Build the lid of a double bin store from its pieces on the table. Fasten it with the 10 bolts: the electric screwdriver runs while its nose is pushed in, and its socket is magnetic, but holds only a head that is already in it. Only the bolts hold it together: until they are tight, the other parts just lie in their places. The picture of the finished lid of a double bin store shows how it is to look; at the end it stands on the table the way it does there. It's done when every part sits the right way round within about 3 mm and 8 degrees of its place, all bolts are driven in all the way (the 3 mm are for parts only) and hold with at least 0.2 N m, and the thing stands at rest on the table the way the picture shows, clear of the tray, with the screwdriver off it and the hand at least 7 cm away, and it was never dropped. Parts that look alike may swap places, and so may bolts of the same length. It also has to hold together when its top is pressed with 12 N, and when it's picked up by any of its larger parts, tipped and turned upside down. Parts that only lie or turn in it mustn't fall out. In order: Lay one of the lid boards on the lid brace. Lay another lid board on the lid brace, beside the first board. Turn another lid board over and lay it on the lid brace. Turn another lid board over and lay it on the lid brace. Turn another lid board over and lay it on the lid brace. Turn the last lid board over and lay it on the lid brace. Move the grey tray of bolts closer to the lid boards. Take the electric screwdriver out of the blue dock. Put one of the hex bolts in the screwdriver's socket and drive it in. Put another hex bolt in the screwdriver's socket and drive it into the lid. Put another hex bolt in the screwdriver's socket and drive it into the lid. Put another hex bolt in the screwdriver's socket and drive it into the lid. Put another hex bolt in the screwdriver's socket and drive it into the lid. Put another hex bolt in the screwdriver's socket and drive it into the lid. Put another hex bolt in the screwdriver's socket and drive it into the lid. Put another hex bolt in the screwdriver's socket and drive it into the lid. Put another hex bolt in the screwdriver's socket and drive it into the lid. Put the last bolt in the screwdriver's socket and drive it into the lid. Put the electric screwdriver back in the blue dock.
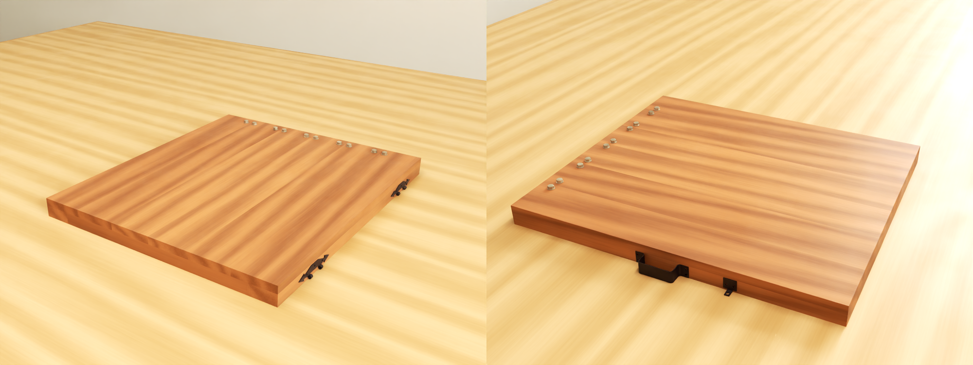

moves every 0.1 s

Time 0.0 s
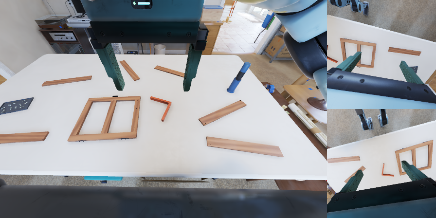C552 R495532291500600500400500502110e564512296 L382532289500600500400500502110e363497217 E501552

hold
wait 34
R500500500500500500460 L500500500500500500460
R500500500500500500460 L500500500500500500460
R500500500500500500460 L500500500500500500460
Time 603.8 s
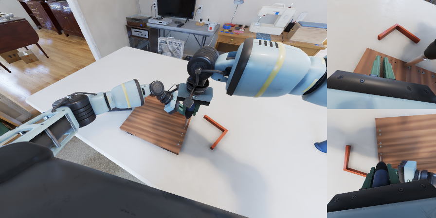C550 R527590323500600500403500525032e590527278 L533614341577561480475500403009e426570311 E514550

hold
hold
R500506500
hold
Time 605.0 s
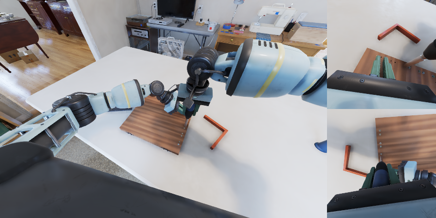C550 R527590323500600500403500525032e590527279 L533614341577561480475500403009e426570311 E514550

hold
hold
hold
hold
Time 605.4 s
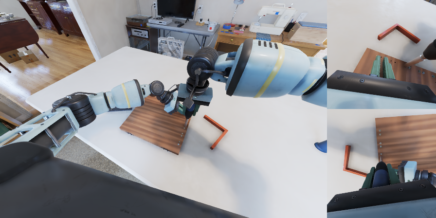C550 R527590323500600500403500525032e590527279 L533614341577561480475500403009e426570311 E514550

hold
hold
hold
hold
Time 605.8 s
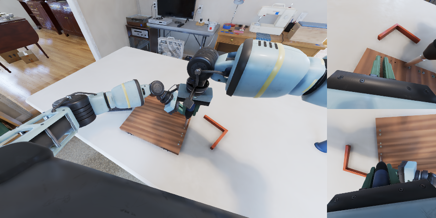C550 R527590323500600501403500525032e590527278 L533614341577561480475500403009e426570311 E514550

hold
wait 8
R500501500
R500494501
R500488501
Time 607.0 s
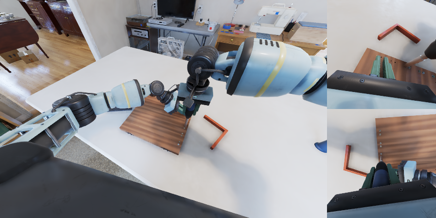C550 R527589323500600500403500525032e590526278 L533614341577561480475500403009e426570311 E514550

R500481500 L499503500500500501503
R500481499 L495500501500500501503
R500486500 L488495502500500500503
R500492501 L478488506500500501496
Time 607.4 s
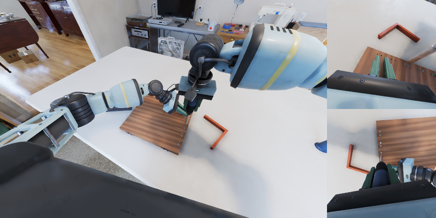C550 R527582323500600500403500525032e590523278 L530613341576561480475500403012e423570311 E514550

L468483509501501502500
L461485511503501504500e473484499
L455493511504502507500
L452498512505503509500
